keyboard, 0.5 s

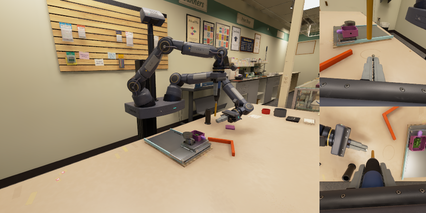R 341 139 858, -2 100 0, -73 -1 -68, 32. L 368 325 879, -93 26 -26, -26 2 97, 2. Base. Camera 1163, -1 24 97, 100 4 0

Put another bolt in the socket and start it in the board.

R> d11 f1 w6 x10 L> a4 s6 q3 j2 x2
